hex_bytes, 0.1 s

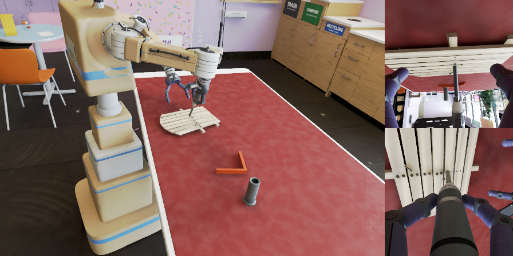R 58 612 1176, -18 91 38, -46 -42 78, 25, tips 0 -20 145, 0 22 146. L -39 684 1324, 34 70 -62, 88 -1 47, 109, tips 0 63 146, 0 -62 147. Base. Camera 758, 3 56 83, 100 -6 0

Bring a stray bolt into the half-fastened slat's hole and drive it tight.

7FE8367E4851807802EA08008008008008008007FA7FB80380080080022C800800800800800800800800800
